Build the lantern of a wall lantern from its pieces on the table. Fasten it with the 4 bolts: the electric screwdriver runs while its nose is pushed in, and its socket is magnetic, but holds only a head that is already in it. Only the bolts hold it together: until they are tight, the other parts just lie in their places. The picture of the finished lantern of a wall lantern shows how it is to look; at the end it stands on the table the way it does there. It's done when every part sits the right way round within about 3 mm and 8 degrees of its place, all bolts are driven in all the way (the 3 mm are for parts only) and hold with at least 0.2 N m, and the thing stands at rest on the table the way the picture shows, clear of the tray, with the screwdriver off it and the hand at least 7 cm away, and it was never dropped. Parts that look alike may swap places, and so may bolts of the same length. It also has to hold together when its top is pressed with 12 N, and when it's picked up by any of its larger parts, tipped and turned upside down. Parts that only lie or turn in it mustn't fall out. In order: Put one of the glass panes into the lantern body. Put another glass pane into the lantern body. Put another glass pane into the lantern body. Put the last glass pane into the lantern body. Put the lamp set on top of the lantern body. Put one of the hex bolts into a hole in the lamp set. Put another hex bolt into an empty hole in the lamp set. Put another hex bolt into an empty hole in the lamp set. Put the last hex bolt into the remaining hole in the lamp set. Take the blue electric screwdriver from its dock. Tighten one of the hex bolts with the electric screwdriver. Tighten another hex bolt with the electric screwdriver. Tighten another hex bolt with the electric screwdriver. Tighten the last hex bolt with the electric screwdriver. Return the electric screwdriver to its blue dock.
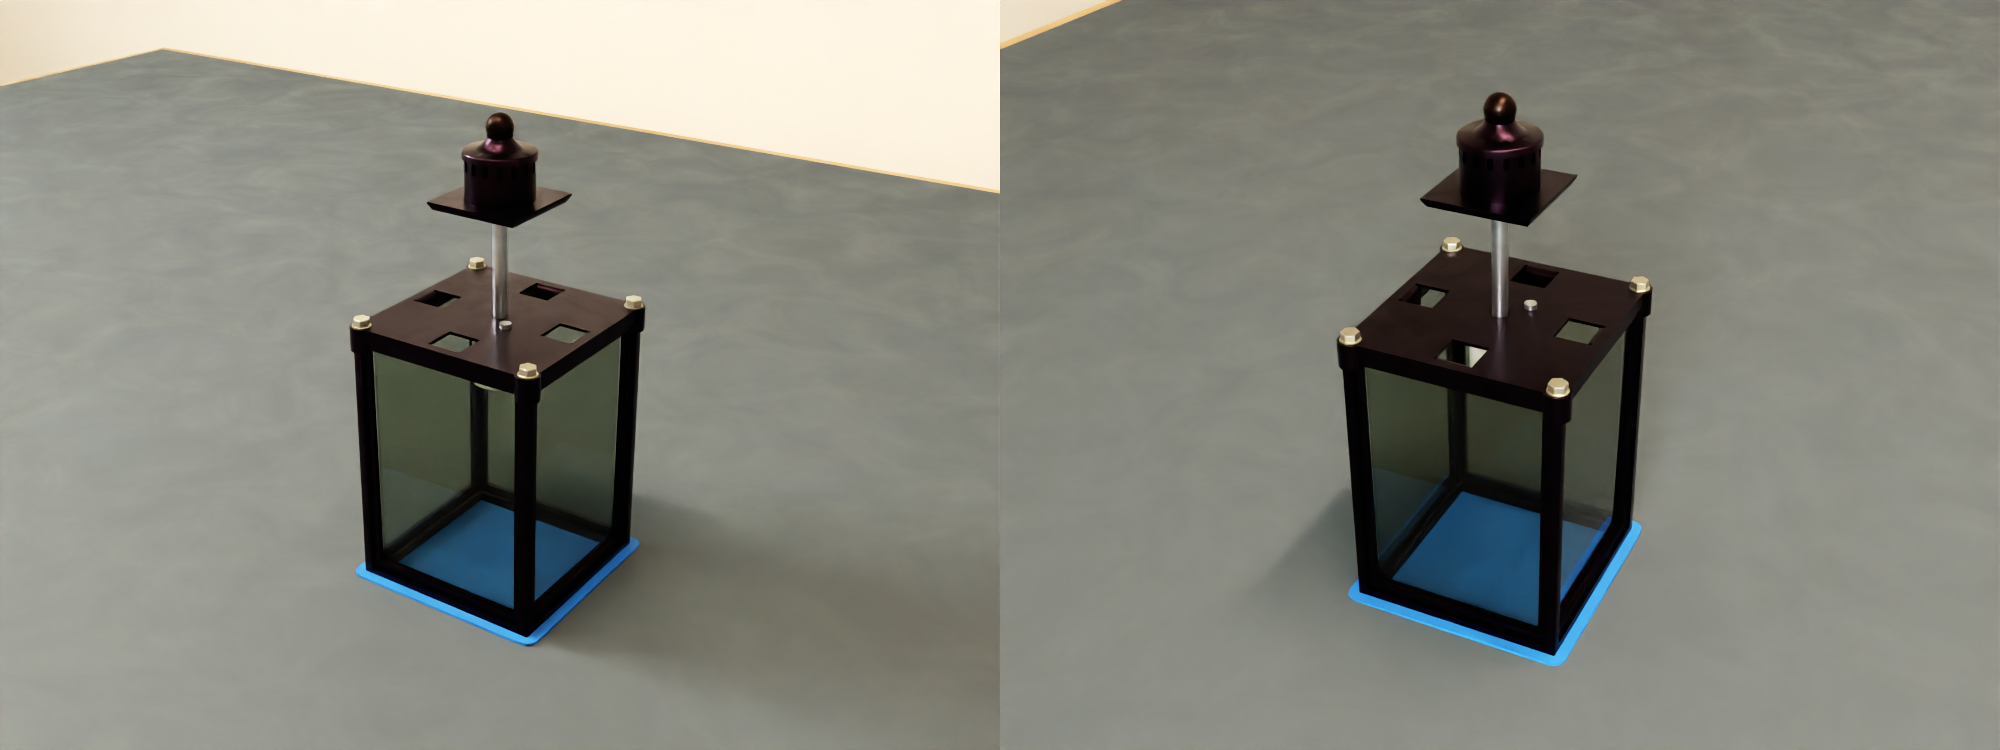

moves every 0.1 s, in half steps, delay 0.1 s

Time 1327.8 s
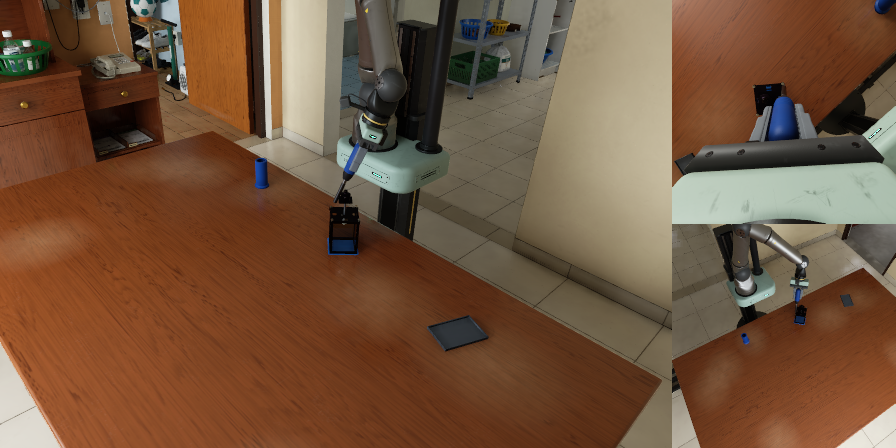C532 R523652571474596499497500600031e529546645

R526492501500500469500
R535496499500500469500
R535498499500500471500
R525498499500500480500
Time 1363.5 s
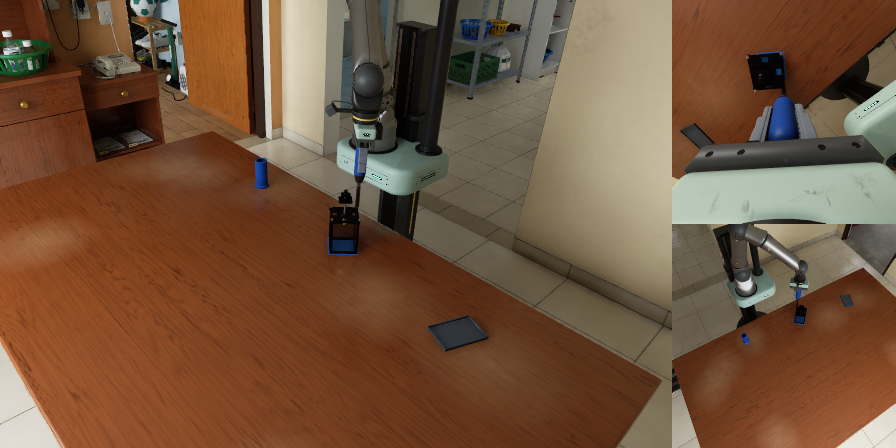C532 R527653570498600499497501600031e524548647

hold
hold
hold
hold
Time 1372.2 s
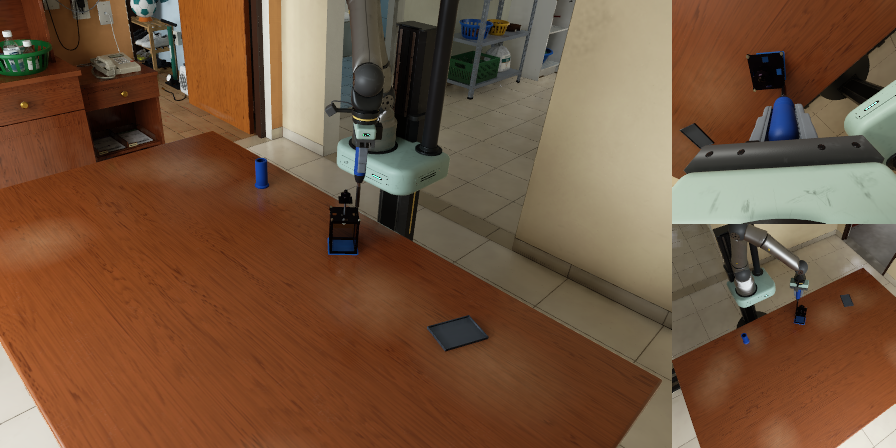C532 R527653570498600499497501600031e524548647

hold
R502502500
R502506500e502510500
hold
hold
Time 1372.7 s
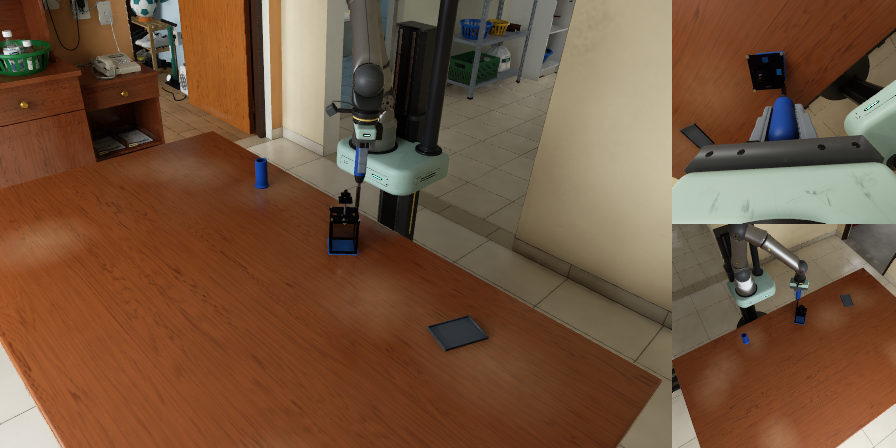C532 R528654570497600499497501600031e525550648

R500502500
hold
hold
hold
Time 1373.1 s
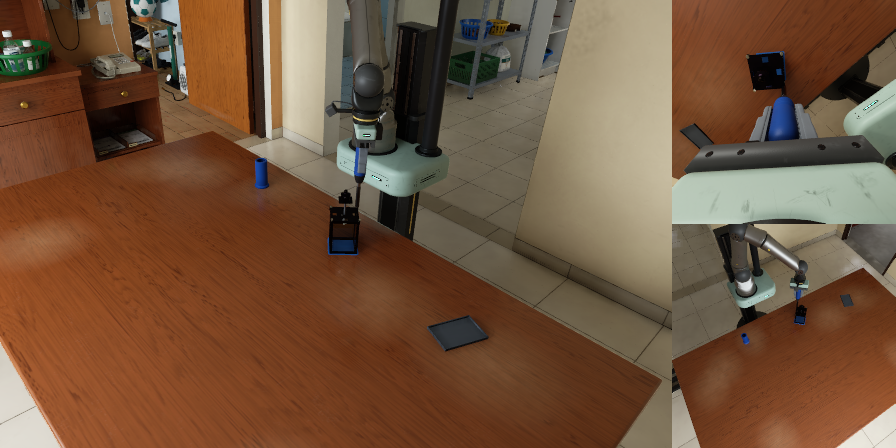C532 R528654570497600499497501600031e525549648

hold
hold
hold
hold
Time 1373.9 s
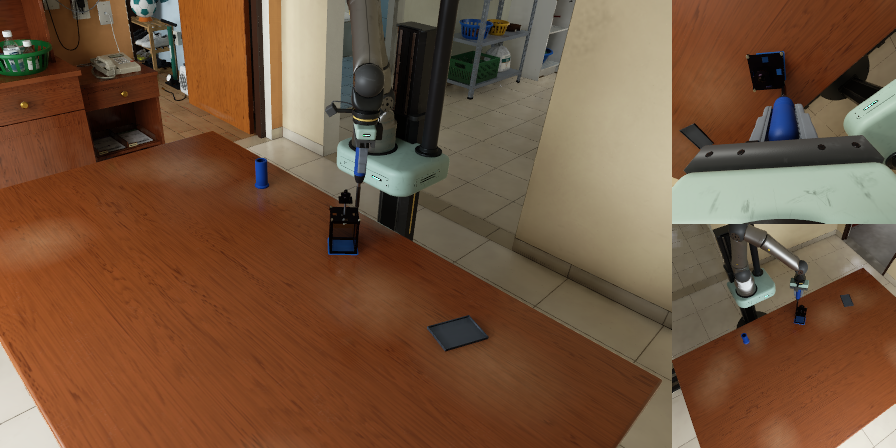C532 R528654570497600499497501600031e525549648

hold
hold
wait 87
R500506500
hold
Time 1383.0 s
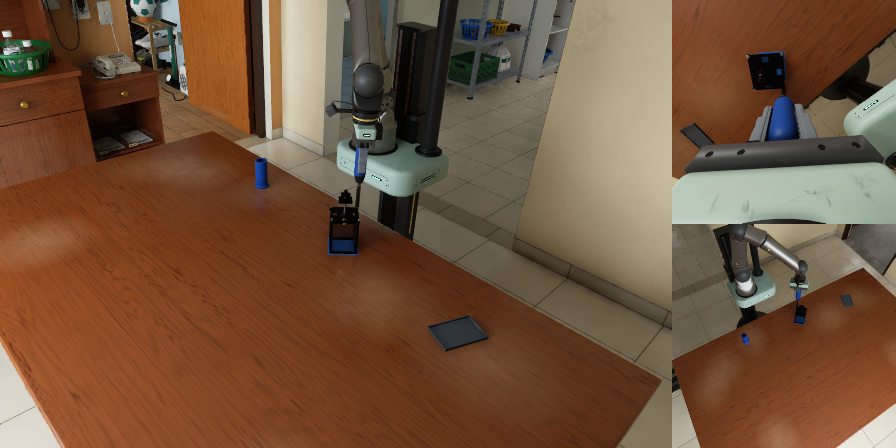C532 R528654570497600499497501600031e525550648

R500506500
R500508500
hold
hold
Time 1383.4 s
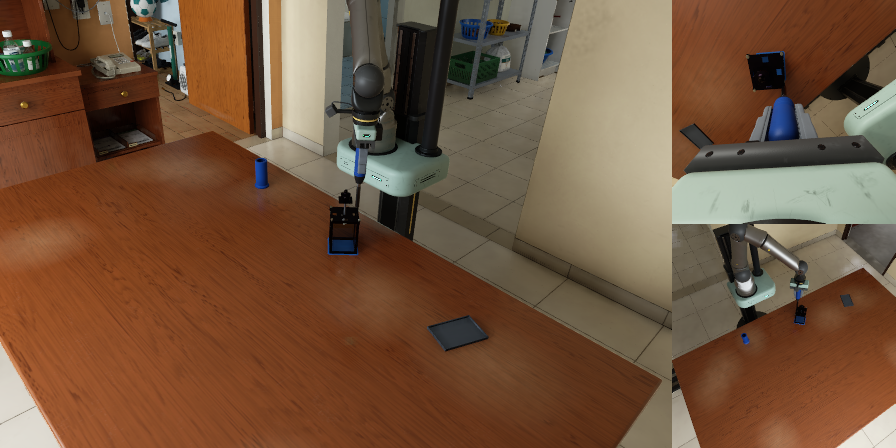C532 R528654570498600499497501600031e524550647

hold
R500506500
R500508500
hold
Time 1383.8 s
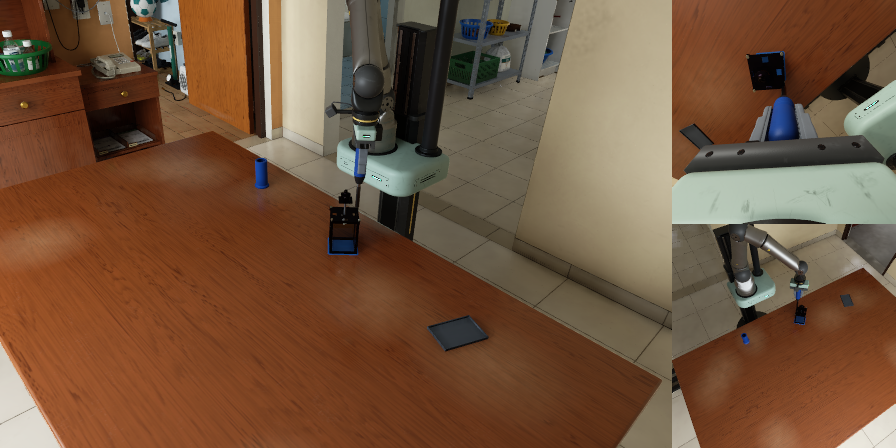C532 R528654570498600499497501600031e524550647

hold
hold
hold
hold
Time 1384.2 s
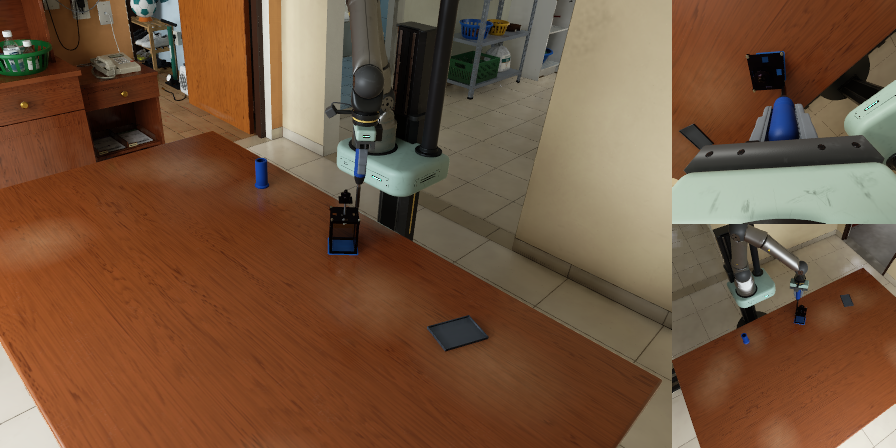C532 R528654570498600499497501600031e524550647

hold
R500508500
hold
hold
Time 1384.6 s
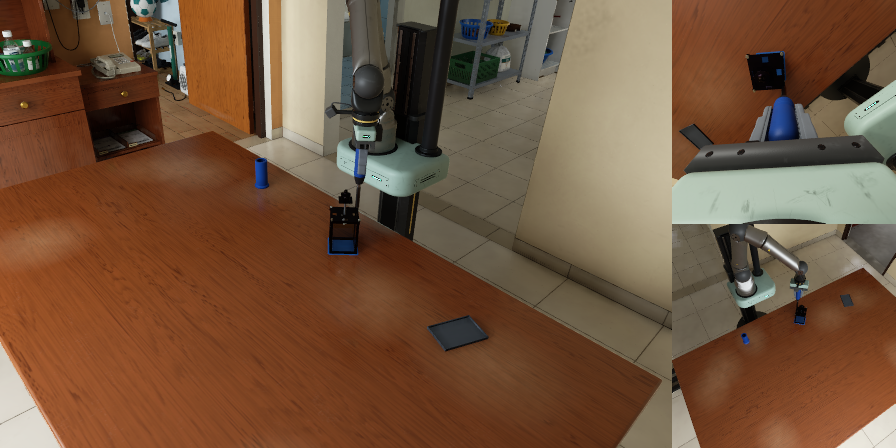C532 R528655570498600499497501600031e524550647

hold
hold
hold
hold
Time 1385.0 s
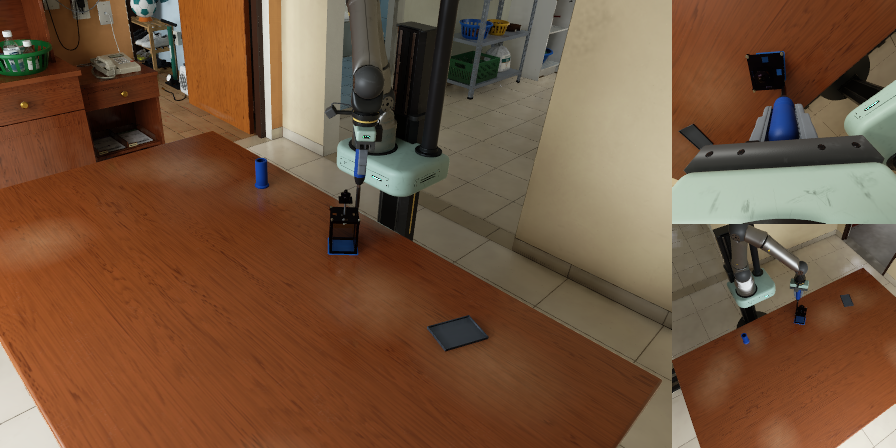C532 R528655570498600499497501600031e524550647

hold
R500508500
hold
R500506500
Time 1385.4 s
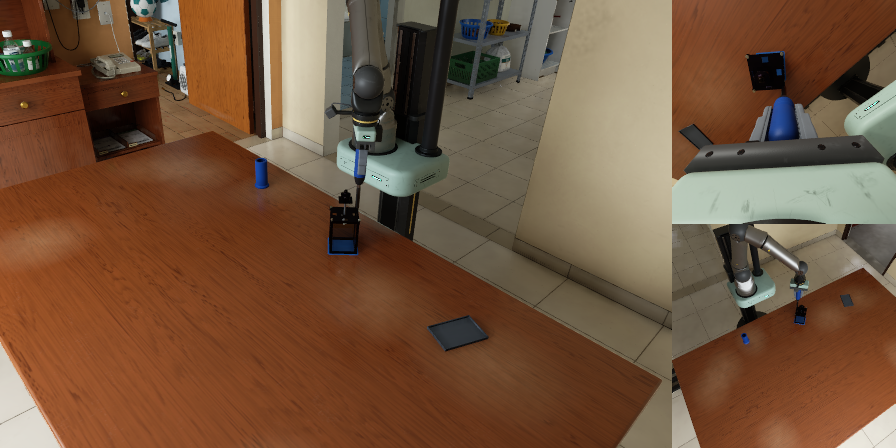C532 R528655570498600499497501600031e524550647

hold
hold
hold
R500508500
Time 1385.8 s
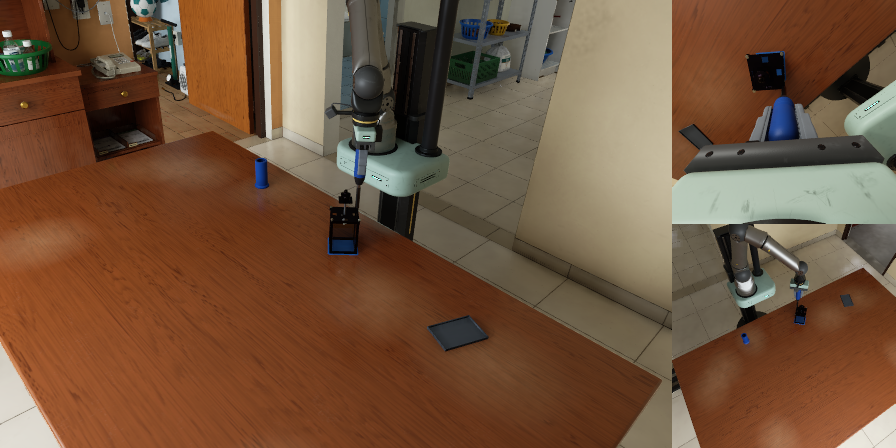C532 R528655570498600499497501600031e524550647

hold
R500506500
hold
hold
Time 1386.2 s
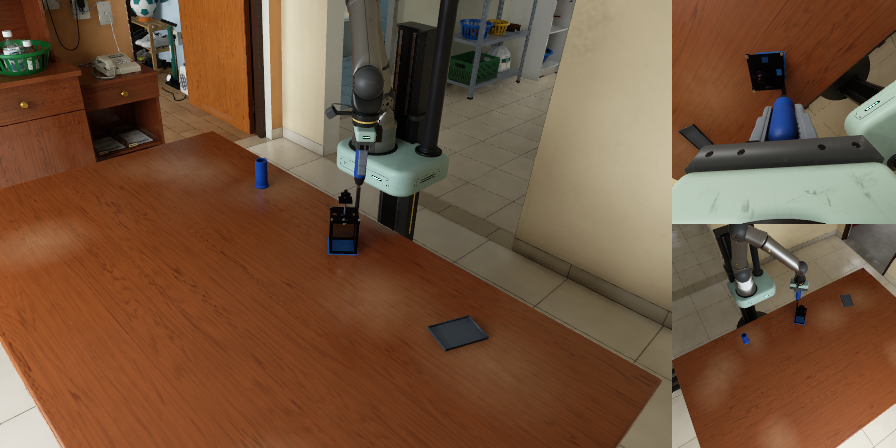C532 R528655570498600499497501600031e524550647

hold
hold
hold
R500508500
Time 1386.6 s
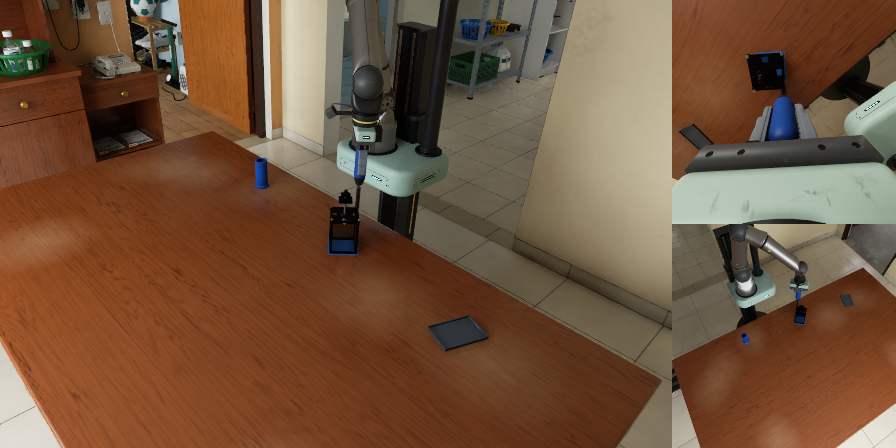C532 R528655570498600499496501600031e524550647

hold
hold
hold
hold
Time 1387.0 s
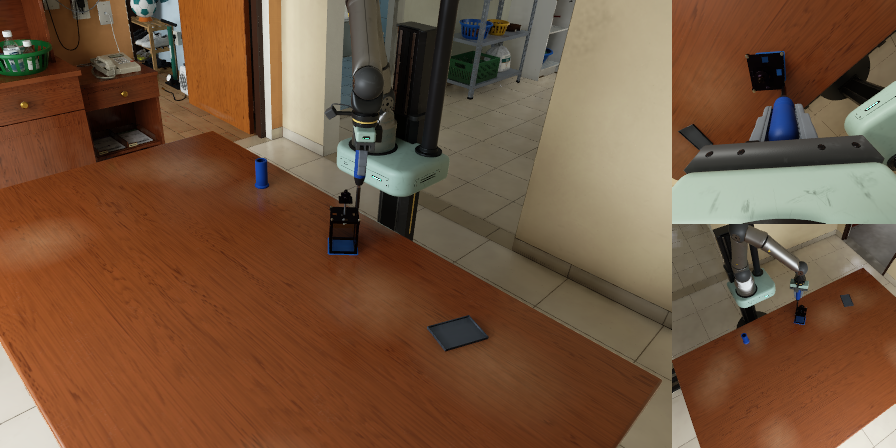C532 R528655570498600499496501600031e524550647

hold
hold
hold
hold
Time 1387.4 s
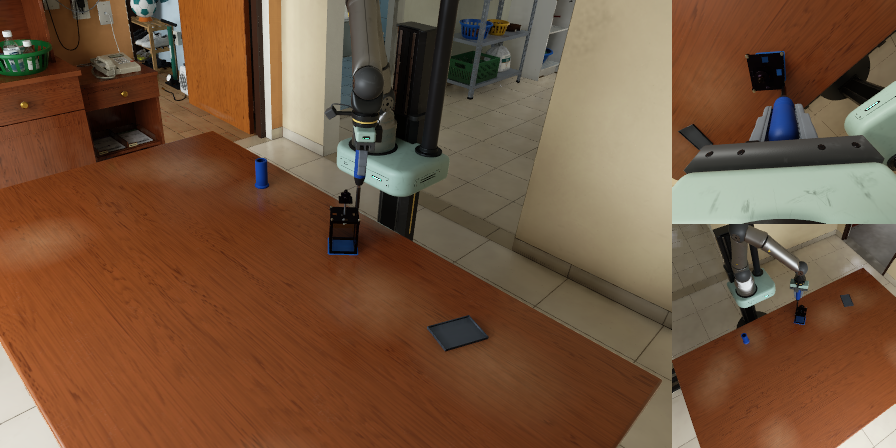C532 R528655570498600499497501600031e524550647

hold
R500508500
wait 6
Re534496495
hold
R502506500
hold
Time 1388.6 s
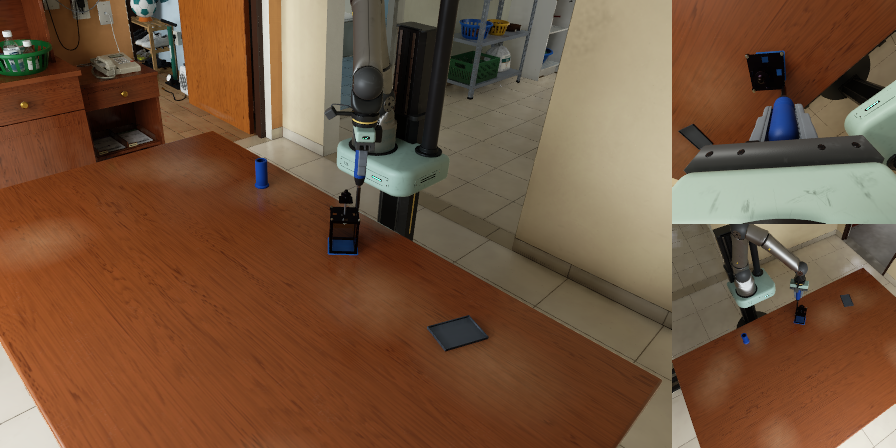C532 R528655570497600499496501600031e528549646

hold
hold
hold
hold
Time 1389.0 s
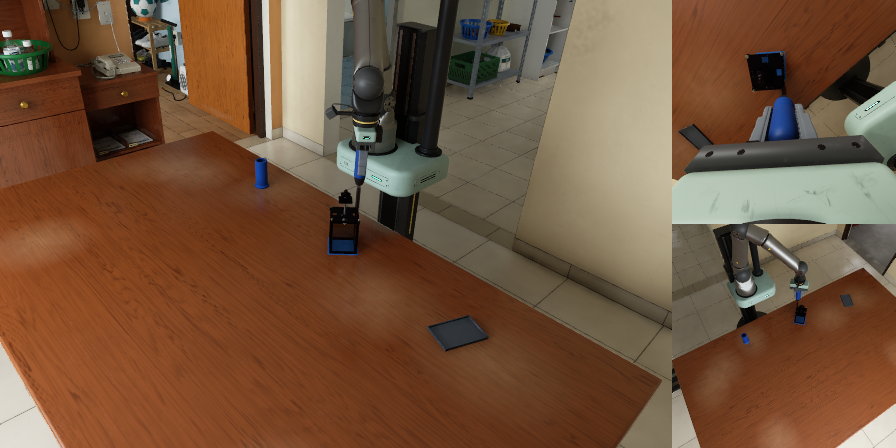C532 R528655570498600499497501600031e528549646

hold
hold
hold
R500504500
R500500500
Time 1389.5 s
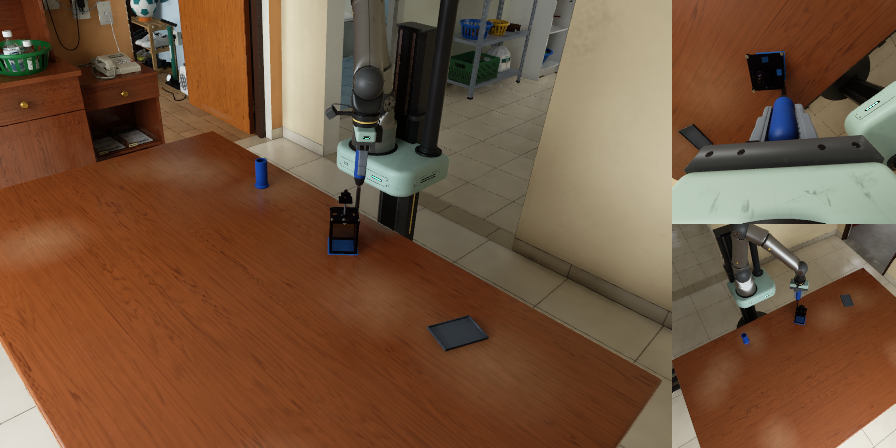C532 R528655570498600499497501600031e528549647

R500498500
hold
hold
hold
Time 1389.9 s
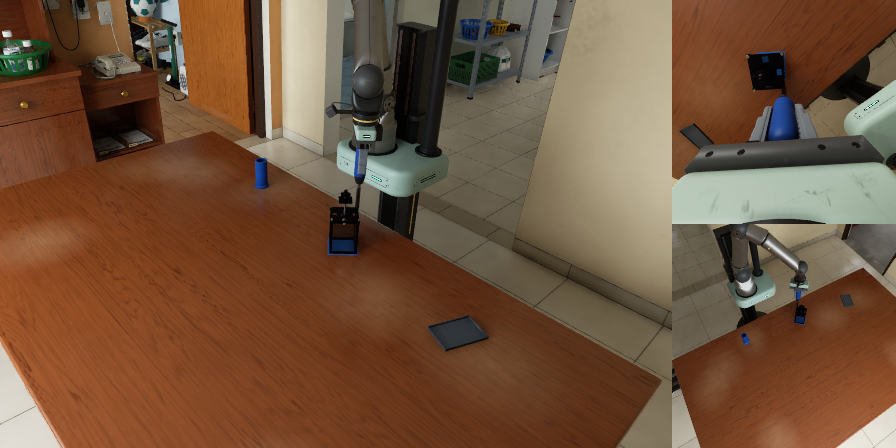C532 R528654570498600499496501600031e529549647

hold
hold
hold
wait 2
R500506500
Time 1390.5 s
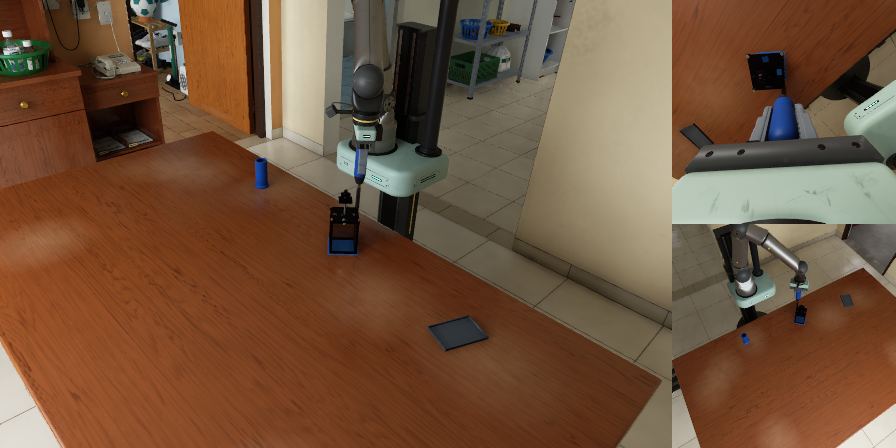C532 R528654570498600499496501600031e529549647

R500508500
R500508500
hold
R500508500
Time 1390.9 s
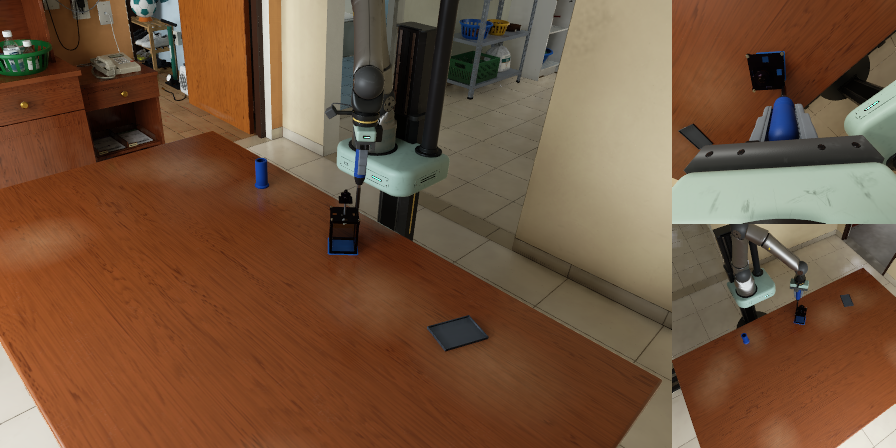C532 R528655570498600499495501600031e529549647

hold
R500508500
R500508500
hold
R500510500
hold
R500508500
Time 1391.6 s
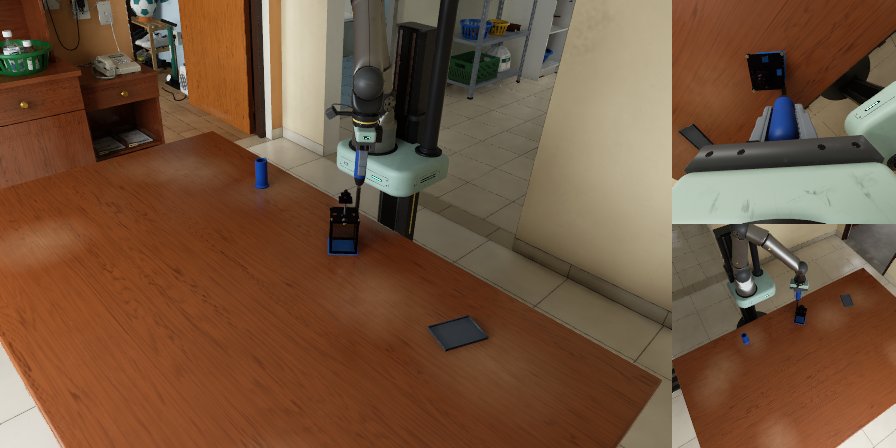C532 R528655570498600499496501600031e528549646

hold
hold
hold
hold
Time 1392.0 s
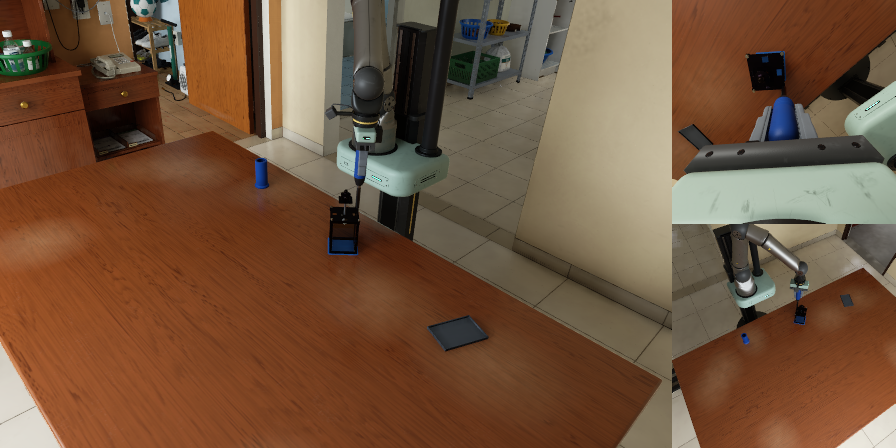C532 R528655570498600499497501600031e528549646

hold
hold
hold
hold
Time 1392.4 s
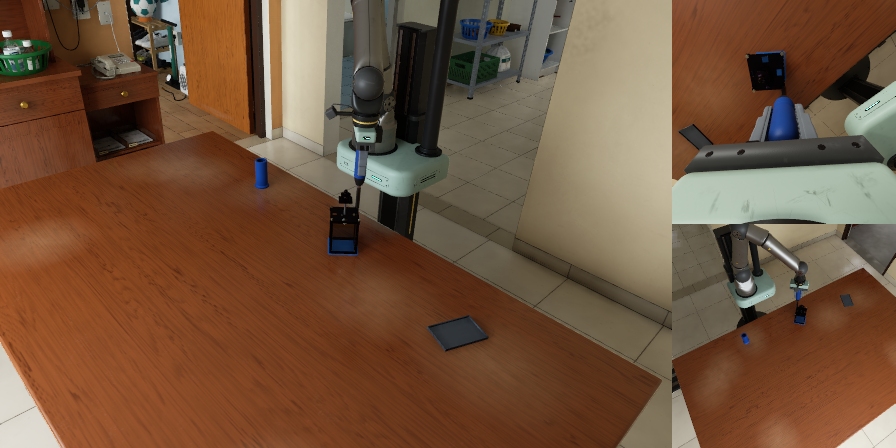C532 R528655570498600499497501600031e528549646

hold
hold
hold
hold
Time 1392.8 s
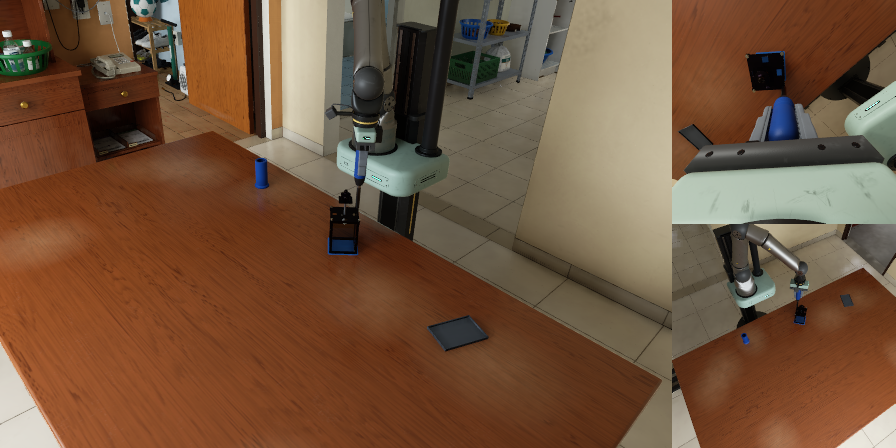C532 R528655570498600499497501600031e528549646

hold
hold
hold
hold
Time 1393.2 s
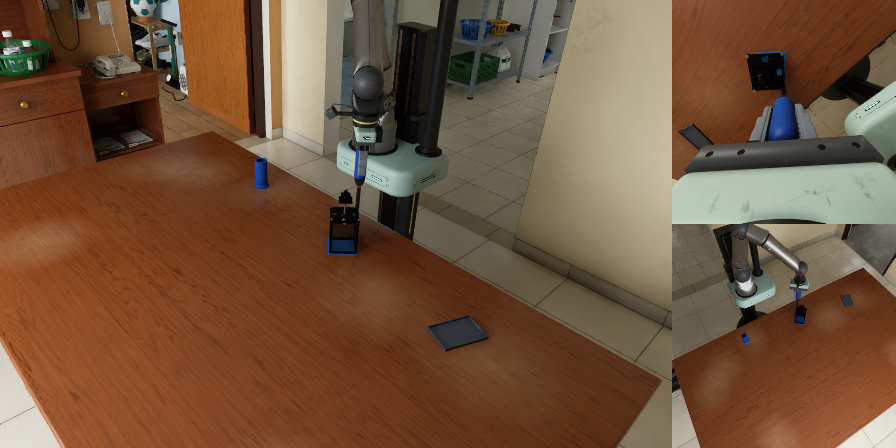C532 R528655570498600499497501600031e528549646

hold
hold
hold
hold
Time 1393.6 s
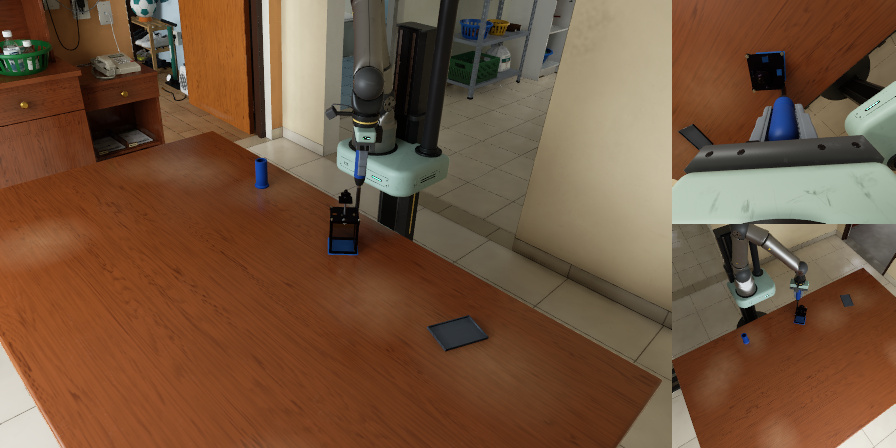C532 R528655570498600499497501600031e528549646

hold
hold
hold
hold
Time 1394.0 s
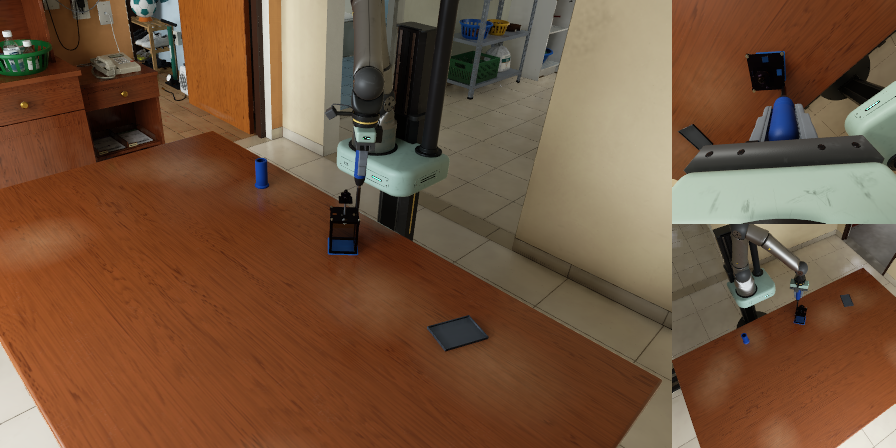C532 R528655570498600499497501600031e528549646

hold
hold
hold
hold
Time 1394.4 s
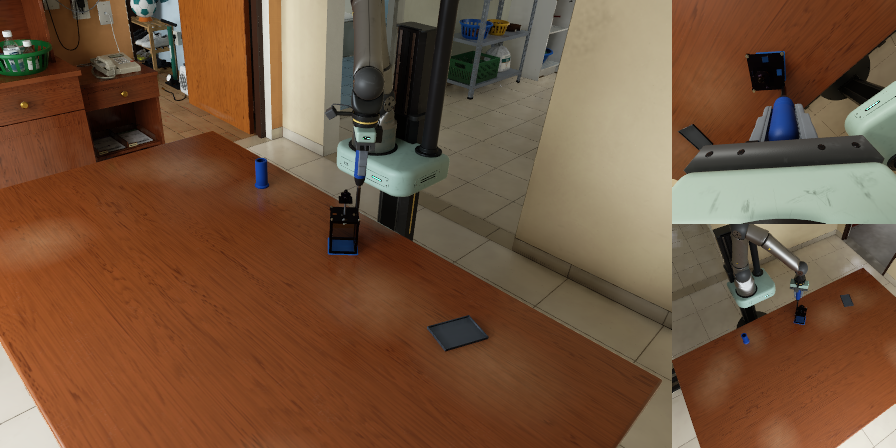C532 R528655570498600499497501600031e528549646

hold
hold
hold
hold
